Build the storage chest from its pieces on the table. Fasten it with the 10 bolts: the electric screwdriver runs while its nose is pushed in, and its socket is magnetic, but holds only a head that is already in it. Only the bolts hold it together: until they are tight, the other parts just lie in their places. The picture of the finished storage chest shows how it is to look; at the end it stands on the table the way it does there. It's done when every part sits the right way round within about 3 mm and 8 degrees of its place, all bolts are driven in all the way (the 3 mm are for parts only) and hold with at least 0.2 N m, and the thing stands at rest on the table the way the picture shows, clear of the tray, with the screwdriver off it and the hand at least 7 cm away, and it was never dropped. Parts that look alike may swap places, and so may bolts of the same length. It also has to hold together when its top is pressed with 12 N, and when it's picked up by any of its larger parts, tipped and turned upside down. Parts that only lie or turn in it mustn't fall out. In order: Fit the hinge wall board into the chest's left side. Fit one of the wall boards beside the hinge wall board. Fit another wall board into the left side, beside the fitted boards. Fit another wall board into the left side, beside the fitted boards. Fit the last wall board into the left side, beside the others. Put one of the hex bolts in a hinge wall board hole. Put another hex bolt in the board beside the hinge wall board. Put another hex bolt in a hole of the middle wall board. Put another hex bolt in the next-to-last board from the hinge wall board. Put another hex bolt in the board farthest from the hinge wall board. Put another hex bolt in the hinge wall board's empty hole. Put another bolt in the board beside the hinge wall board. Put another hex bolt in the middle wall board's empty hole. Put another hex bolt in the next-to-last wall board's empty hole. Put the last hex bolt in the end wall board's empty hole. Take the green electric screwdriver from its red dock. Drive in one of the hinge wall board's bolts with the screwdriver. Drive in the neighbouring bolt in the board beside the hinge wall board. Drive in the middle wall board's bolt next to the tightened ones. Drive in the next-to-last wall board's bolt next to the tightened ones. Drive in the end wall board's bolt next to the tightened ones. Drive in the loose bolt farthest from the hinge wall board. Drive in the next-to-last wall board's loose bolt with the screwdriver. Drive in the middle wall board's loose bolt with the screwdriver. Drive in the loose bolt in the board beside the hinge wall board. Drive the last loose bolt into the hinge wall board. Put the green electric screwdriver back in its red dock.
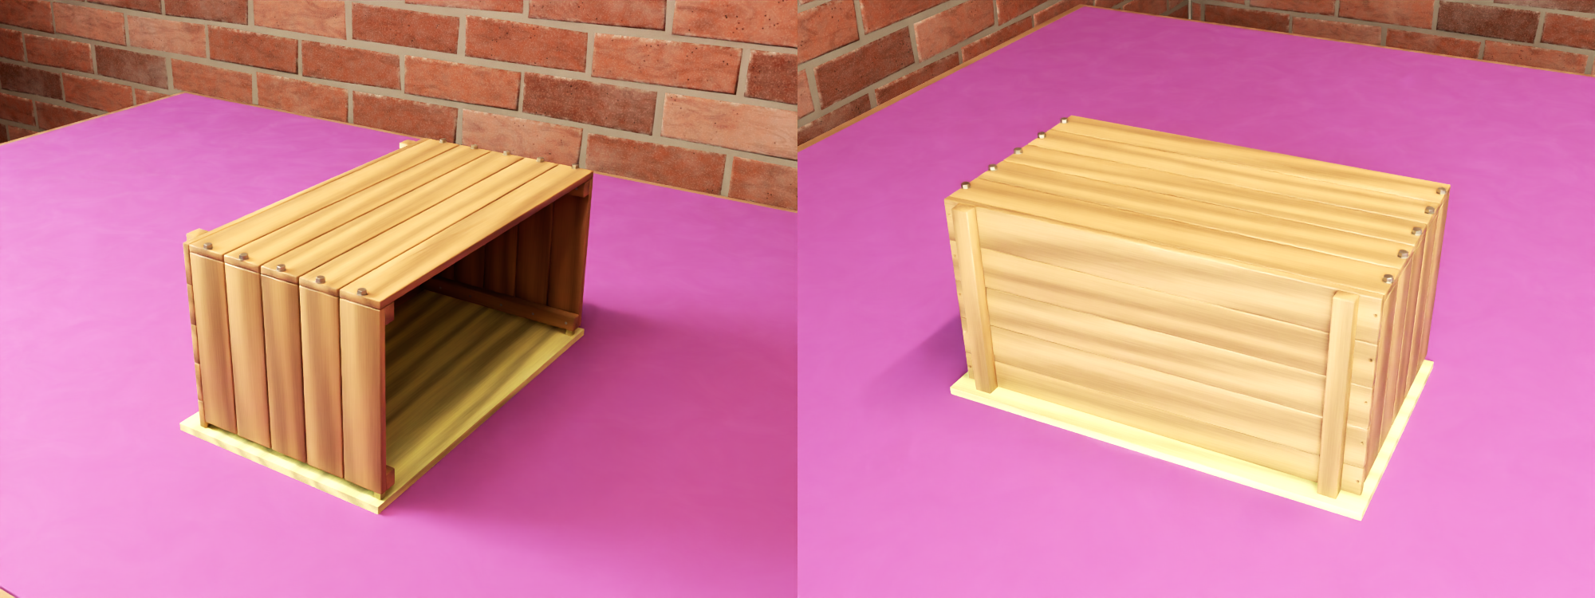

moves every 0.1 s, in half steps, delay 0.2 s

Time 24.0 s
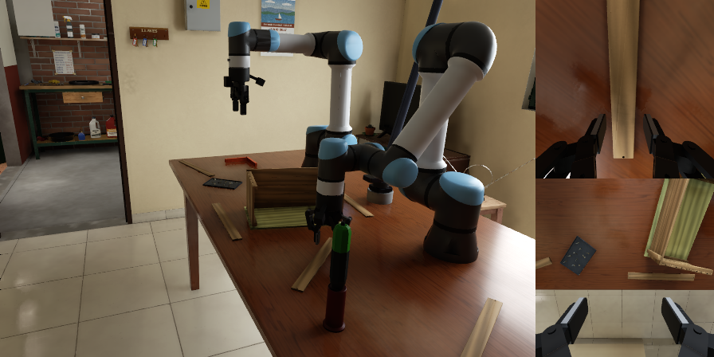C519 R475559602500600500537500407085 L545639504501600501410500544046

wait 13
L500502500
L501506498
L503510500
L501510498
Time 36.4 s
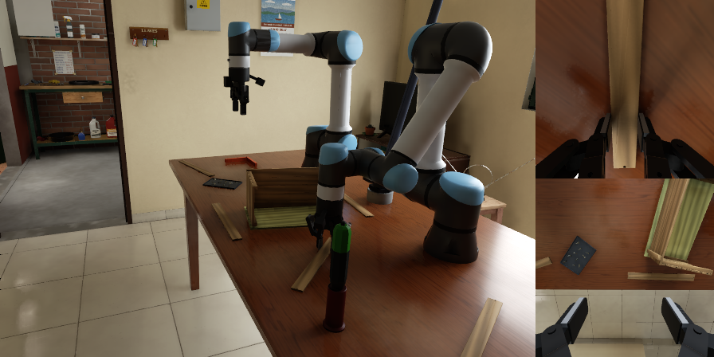C519 R474559602500600500538500407085 L546642503500600500410500544030

R457540500500472500461 L500452506500504500500
R446554498500462500500 L499434510501508498500
R443564493500454500500 L498424517503512500500
R449574485500450500500 L498416524503518500500
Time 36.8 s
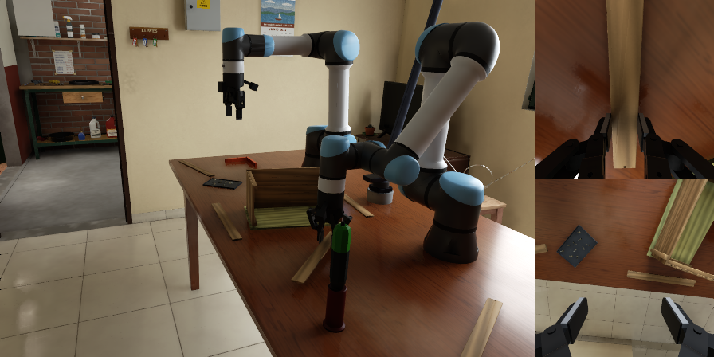C519 R467567602501600500554500416076 L546633504500600500411500546030

R459582478499450502500 L497410531506520500500
R468586470499450502500 L496408536506522500500
R475588465499450502500 L497408537506524500500
R477588462499450502500 L497410534506524500500
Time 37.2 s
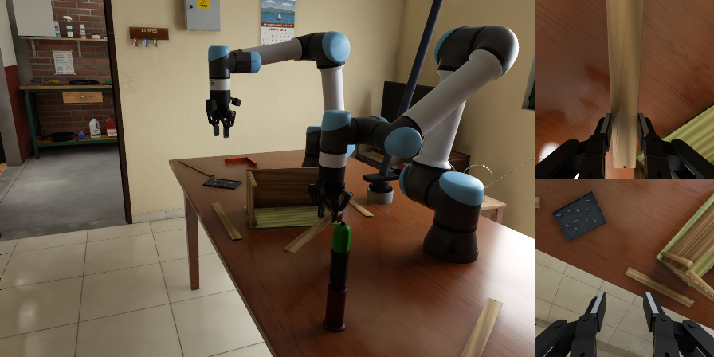C519 R456583599501600501581499441047 L545614510499600503418498557030

R483590459499450502500 L496412536506524500500
R489590454499448502500 L495420543507526501500
R498584453499450502500 L497434553507524501500
R509580450499450502500 L495452567504524501500
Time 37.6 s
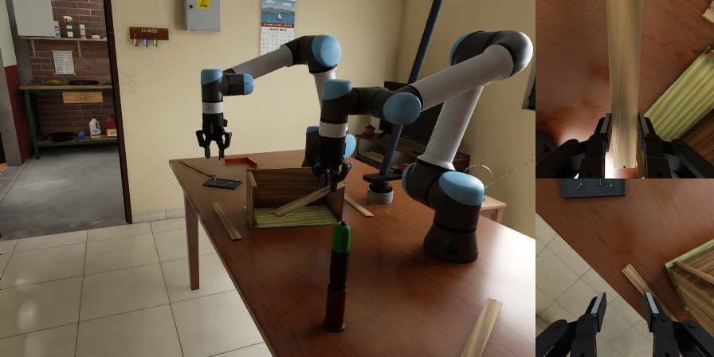C519 R452603590502600501597499476046 L545595518499600506430495571030

R517576446499452502500 L494468581506524502500
R525570450499456502500 L493486591506524502500
R529566454499460502500 L493496597506524502500
R525564461499470502500 L491500600507524504500
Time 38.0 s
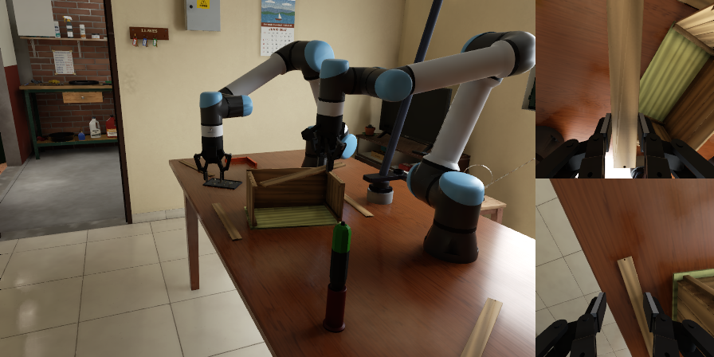C519 R455622578501600501599499517047 L544585536499599510446491584030

R518560473499480502500 L491502603507524504500
R509546487497490500500 L492508598506524505500
R504536495497496500500 L490518597506524505500
R501524498 L491526590507522504500
